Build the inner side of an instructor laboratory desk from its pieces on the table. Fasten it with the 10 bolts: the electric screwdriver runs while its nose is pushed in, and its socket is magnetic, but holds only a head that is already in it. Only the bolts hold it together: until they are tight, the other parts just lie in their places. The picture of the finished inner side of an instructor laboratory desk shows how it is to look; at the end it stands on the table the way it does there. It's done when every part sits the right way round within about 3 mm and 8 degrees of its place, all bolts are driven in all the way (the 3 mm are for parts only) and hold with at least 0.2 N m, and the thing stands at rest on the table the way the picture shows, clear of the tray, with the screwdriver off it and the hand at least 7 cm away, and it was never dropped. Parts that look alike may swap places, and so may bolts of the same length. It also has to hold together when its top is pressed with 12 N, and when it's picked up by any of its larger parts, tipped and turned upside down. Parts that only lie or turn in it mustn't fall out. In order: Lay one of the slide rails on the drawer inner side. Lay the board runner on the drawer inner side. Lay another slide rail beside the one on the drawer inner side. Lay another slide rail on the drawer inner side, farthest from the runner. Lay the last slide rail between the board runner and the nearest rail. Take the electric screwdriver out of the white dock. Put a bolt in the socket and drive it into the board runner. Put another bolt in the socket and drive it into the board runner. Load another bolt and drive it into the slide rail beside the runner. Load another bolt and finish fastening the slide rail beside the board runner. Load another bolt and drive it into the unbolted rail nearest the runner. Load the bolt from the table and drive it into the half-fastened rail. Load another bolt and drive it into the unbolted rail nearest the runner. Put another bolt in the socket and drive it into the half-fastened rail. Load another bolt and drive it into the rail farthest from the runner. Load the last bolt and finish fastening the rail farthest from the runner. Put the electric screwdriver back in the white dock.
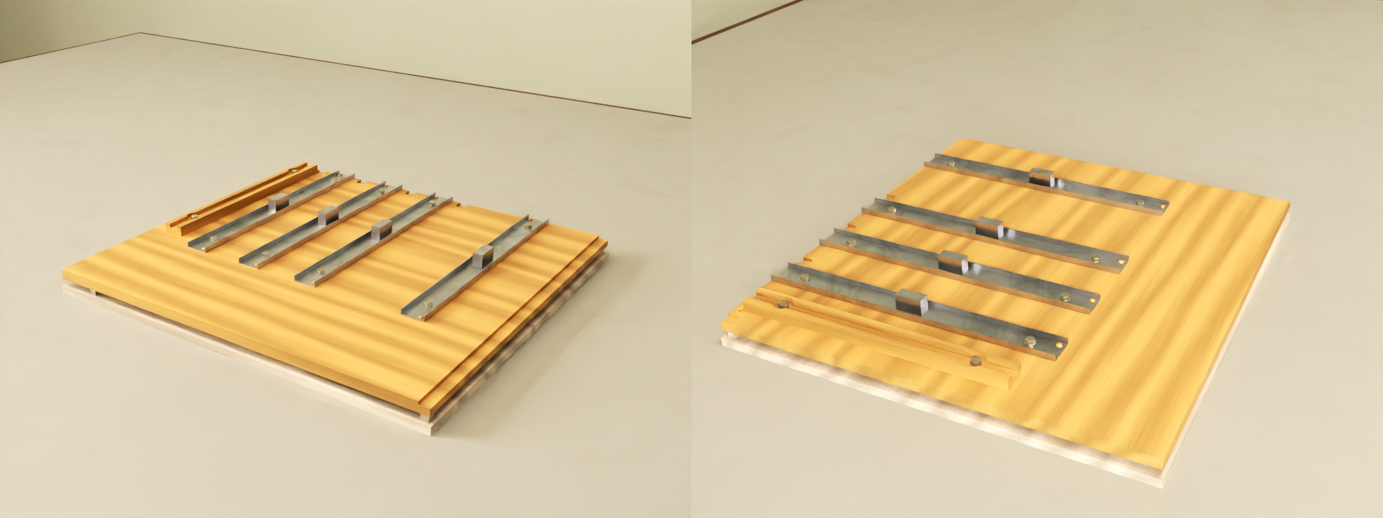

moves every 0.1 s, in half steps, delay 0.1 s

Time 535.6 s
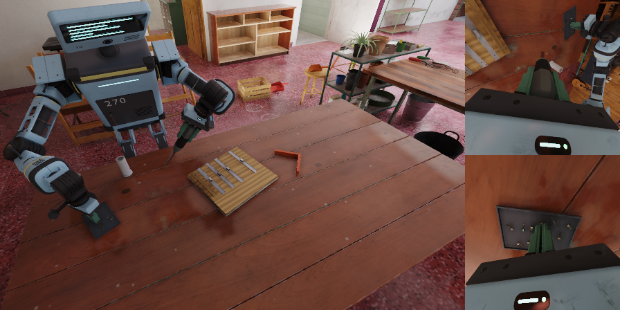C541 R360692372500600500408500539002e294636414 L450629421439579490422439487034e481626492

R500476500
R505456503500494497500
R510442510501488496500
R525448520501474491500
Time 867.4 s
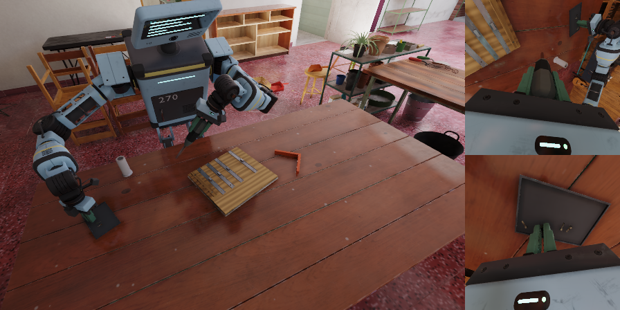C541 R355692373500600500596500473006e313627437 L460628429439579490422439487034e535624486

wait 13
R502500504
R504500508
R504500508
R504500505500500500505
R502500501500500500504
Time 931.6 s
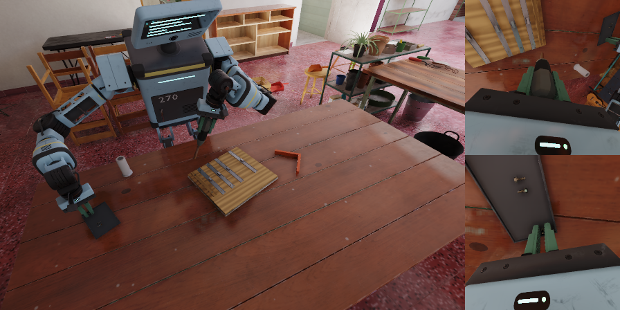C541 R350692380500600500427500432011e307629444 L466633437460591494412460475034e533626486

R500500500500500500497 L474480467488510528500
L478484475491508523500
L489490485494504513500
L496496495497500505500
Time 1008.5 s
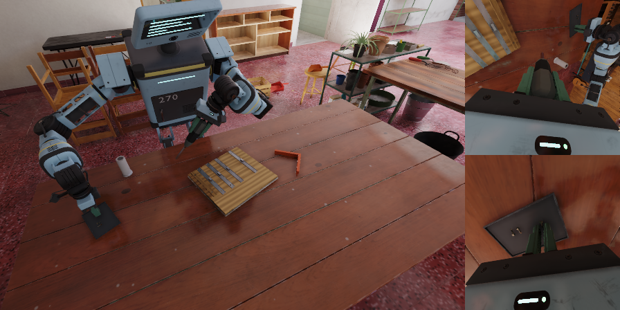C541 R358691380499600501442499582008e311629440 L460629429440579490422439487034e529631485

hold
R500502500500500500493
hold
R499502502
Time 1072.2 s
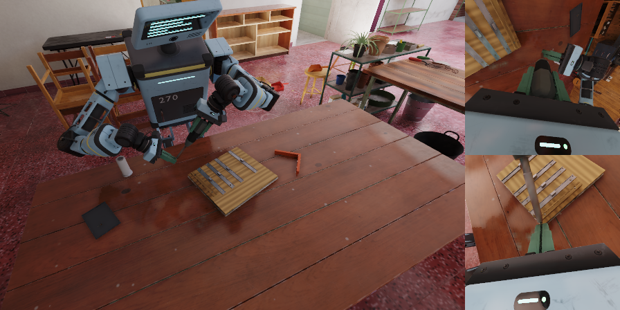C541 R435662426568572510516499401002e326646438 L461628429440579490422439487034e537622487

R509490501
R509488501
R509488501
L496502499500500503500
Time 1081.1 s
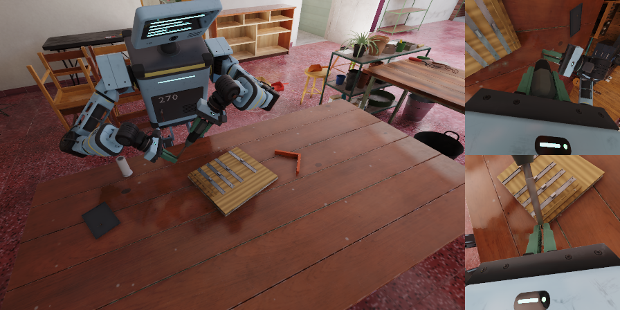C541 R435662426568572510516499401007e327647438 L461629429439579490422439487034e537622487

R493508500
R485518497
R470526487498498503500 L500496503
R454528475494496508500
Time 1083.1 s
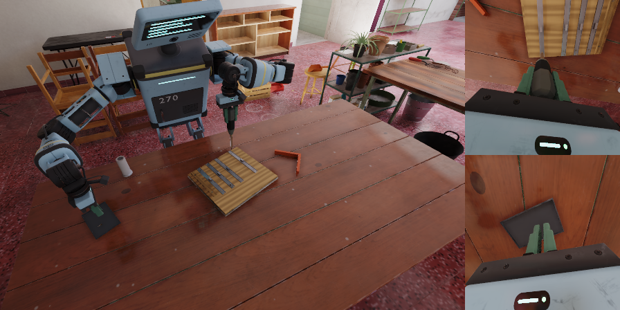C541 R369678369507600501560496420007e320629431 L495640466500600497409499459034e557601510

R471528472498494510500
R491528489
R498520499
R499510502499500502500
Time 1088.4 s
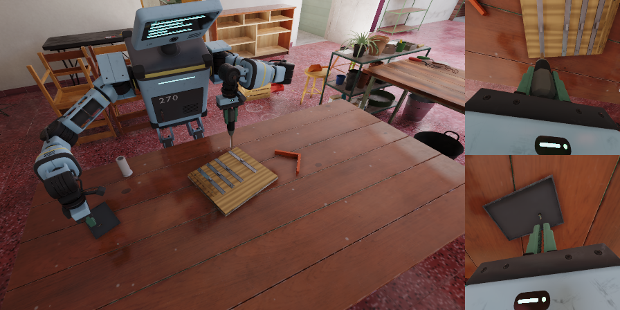C541 R364684364500600499563499422007e323630430 L495640466500600498409499459034e557602510

hold
hold
hold
hold
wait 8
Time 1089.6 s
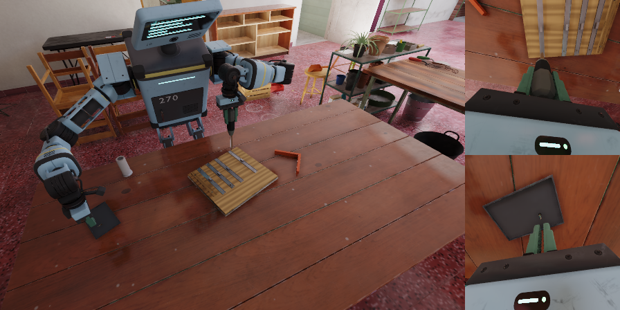C541 R364684364500600499563499422007e323630430 L495640466500600498409499459034e557602510

hold
hold
hold
hold
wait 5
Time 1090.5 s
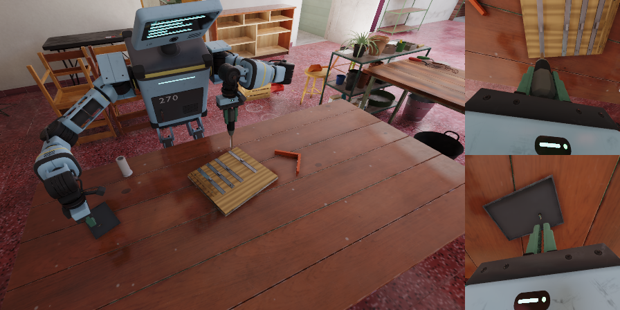C541 R364684364500600499563499422007e323630430 L495640466500600498409499459034e557602510

hold
hold
hold
hold
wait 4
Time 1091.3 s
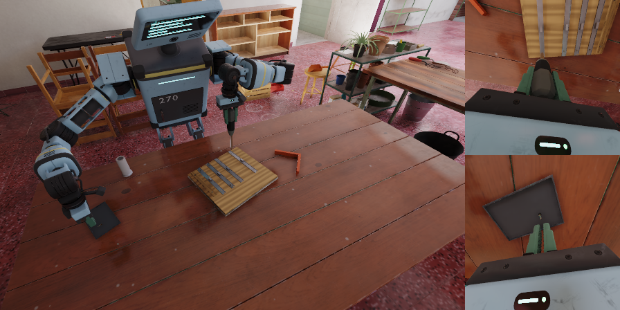C541 R364684364500600499563499422007e323630430 L495640466500600498409499459034e557602510

hold
hold
hold
hold
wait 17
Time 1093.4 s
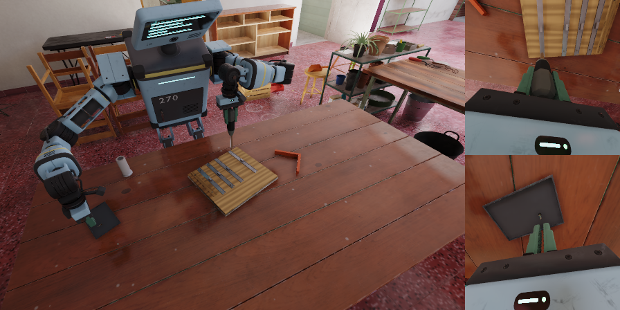C541 R364684364500600499563499422007e323630430 L495640466500600498409499459034e557602510

hold
hold
hold
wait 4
R502506501 L499504502
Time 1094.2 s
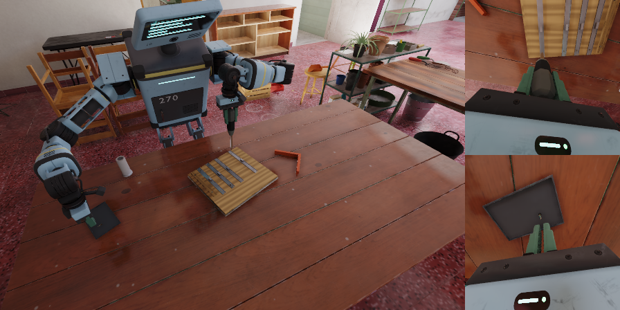C541 R364684364500600499563499422007e323630430 L495640466500600498409499459034e557602510

R502514504500502500500 L496514502
R504522505500504500500 L496518502
R504526505500504500500 L499514502
R504524505 L499510502
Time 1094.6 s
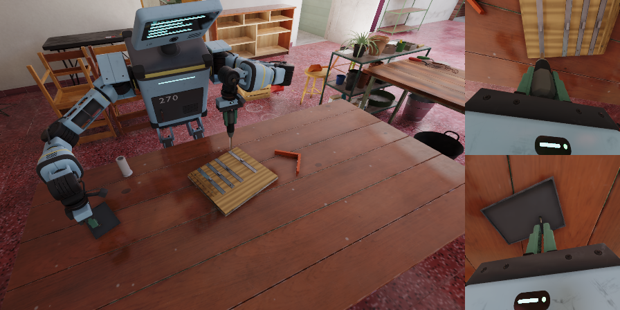C541 R365688365500600499562499421007e323631430 L494643466500600497409499459034e557603510

R502520504 L500510500
R500514500 L500508500
R500510500 L500506500
hold
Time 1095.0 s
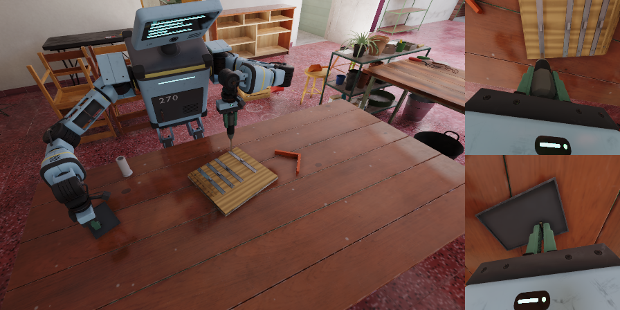C541 R365692365500600499561500421007e323632431 L494646466500600497409499459034e557605510

R500502500500500500494
hold
L500498500
hold
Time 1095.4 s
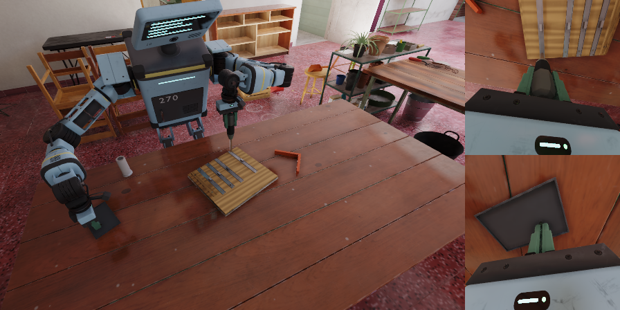C541 R365692365500600499561500421002e324632431 L494646466500600497409499459034e557605510

hold
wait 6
Re496486499 Le489554495
hold
hold
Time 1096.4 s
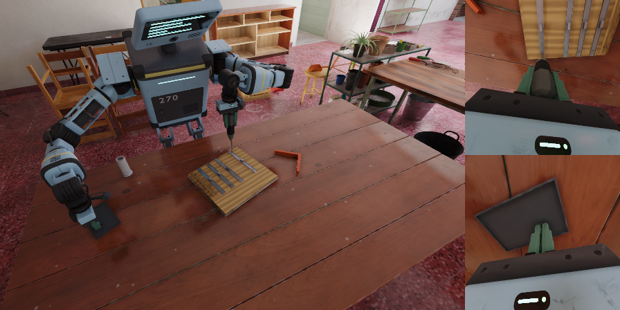C541 R365692365500600499561499421002e323631430 L494646466500600497409499459034e556610509

hold
hold
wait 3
R500490500 L500502500
R500476500 L500506500
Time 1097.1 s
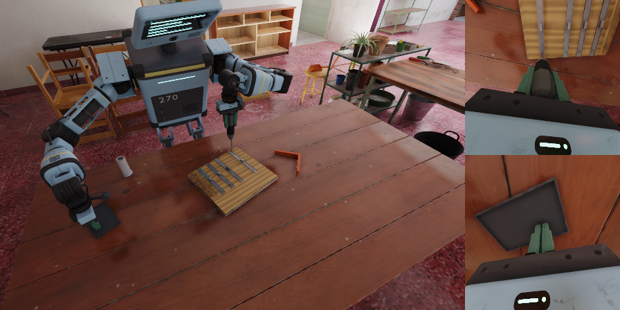C541 R365692365500600499561499421002e323631430 L494646466500600497409499459034e556612509

R505456506500502497500 L499510502
R514442515501504496500 L499510502
R531446529502508490500 L499508502
R554464548504512481500
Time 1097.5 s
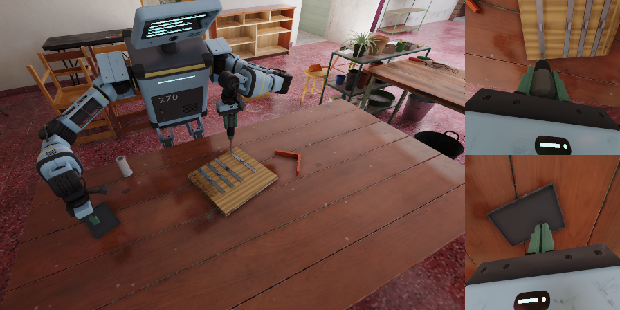C541 R366683367502600499560498420002e321628430 L494648466500600497409499459034e556613510

R567480564506514477500 L500506500
R577484571508516474500
R582486575510518472500
R584488576510518472500
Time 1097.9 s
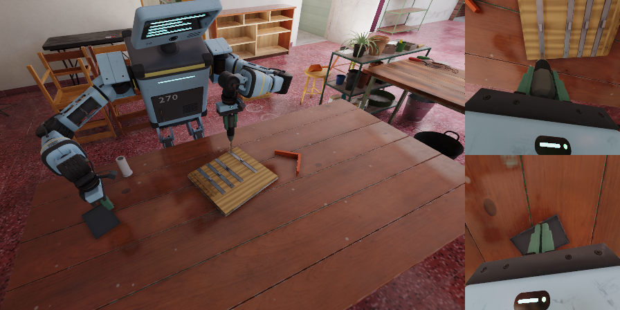C541 R380677380518598502551492414002e317628434 L494648466500600497409499459034e556613510

R584488576511518471500 L500506500
R584486576512516472500
R583486577512516472500
R583486577512516472500 L500506500
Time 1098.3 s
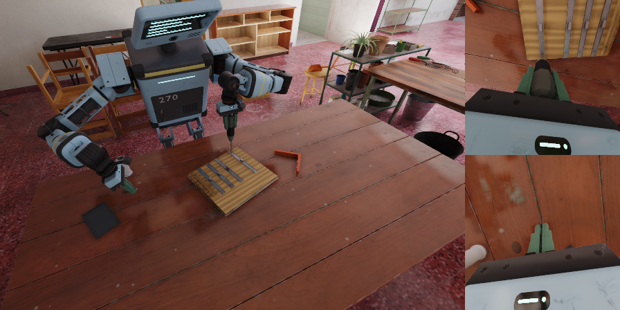C541 R399674396538592505537490408002e315631437 L494648466500600497409499459034e556613510

R582486575514516473500
R582486575516516474500
R576486570514514476500 L500506500
R567486564513512478500
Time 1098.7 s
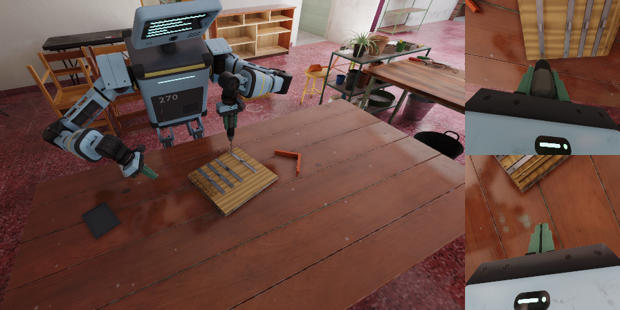C541 R417671413556582508523494403002e316637439 L494649466500600497409499459034e556613510

R553490550510508482500 L499506502
R536494532506504487500
R517496517505502493500 L500508500
R505498506
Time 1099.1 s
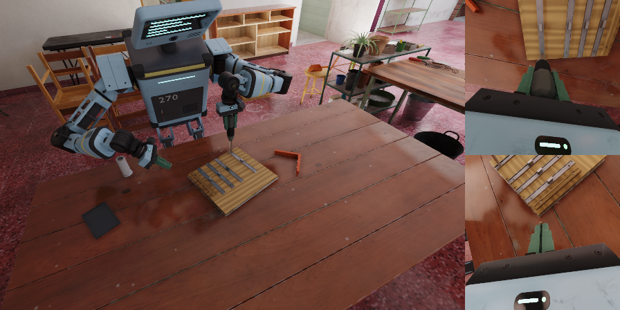C541 R429669424567573510516499401002e319643441 L494649466500600497409499459034e556613510

hold
hold
hold
hold
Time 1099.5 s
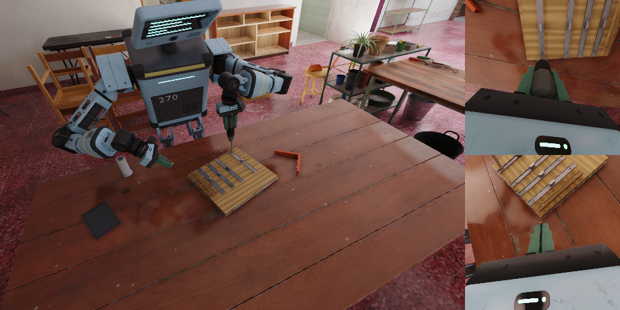C541 R429668425568572511516500401002e319643441 L494649466500600497409499459034e556613510

hold
L500508500
hold
hold
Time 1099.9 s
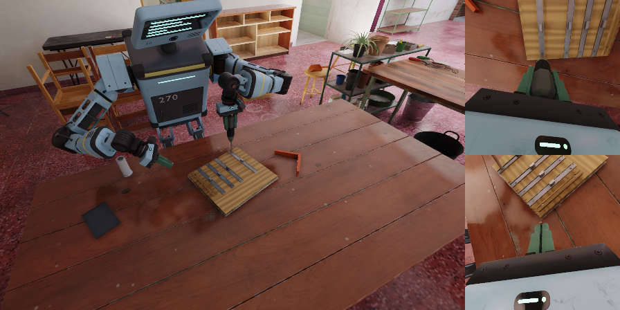C541 R429668425568572511516500401002e319643441 L494649466500600497409499459034e556614510

hold
hold
L500508500
hold
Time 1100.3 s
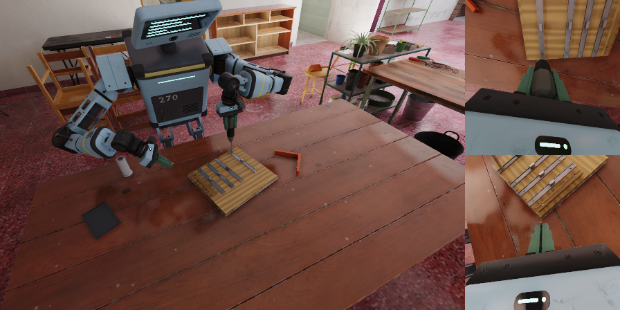C541 R429668425568572511516500401002e319643441 L494649466500600497409499459034e556614510

hold
hold
hold
hold
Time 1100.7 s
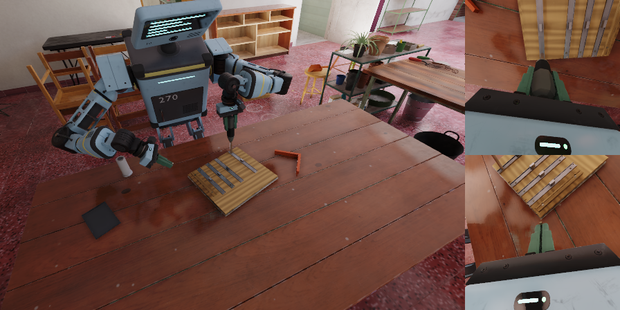C541 R429668425568572511516500401002e319643441 L494650466500600497409499459034e556614510

L500508500
hold
hold
hold
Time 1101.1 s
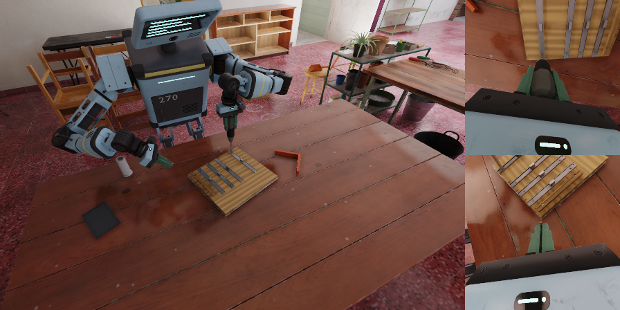C541 R429668425568572511516500401002e319643441 L494650466500600498409499459034e556614510

hold
hold
hold
hold
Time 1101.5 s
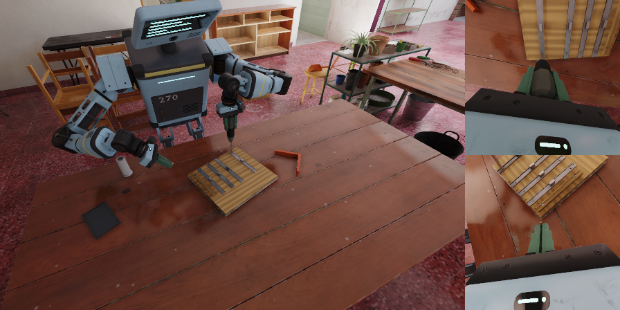C541 R429668425568572511516500401002e319643441 L494650466500600498409499459034e556614510

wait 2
Re508524513 Le469602493
hold
L502510501
hold
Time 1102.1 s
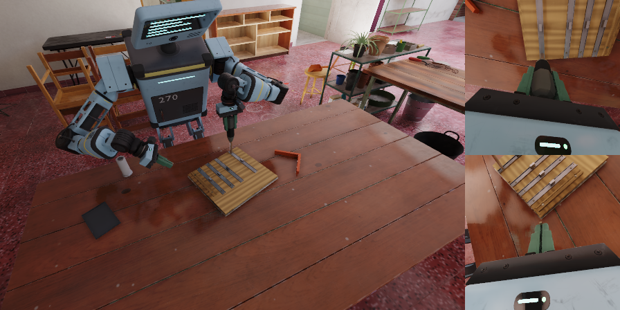C541 R429669425568572511516500401002e320646443 L494650466501600497409499459034e552625508

hold
L500504500
L502492501e507482500
L500476500e512460496
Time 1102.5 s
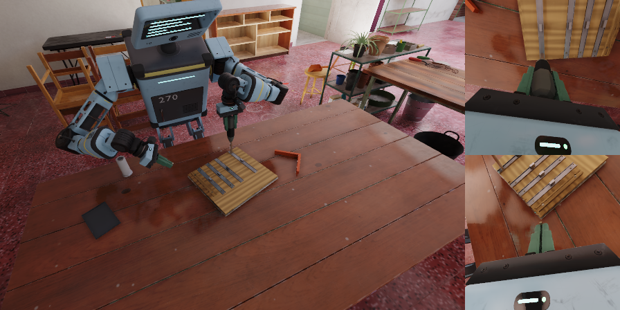C541 R429669425568572511516500401002e320646443 L494649466500600497409499459034e552626508

L493456495500502503500e511442491
L484438484499504509500e507430483
L468448465497506518500e504438481
L454464451497510525500e496456478
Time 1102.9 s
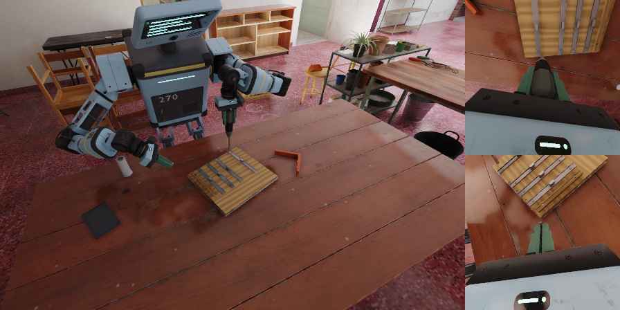C541 R429669425568572511516500401002e320646443 L492640464495600497408495461034e554614506

L446472441494512530500
L443478438493512531500
L442482437491512533500
L443478435490512532500e474516467
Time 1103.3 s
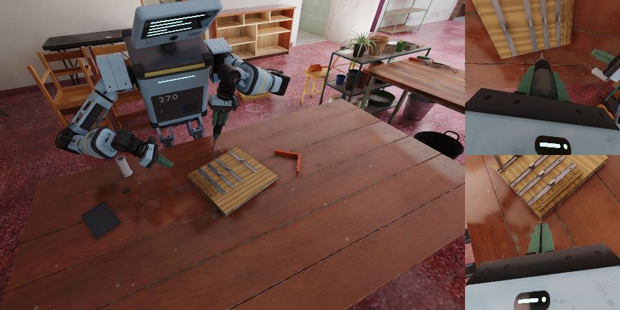C541 R429669425568572511516500401002e320646443 L480635451473596495409473470034e551610500

L443478435490512532500
L444478437490512532500
L449480437489510529500
L454482443490510528500e464530468
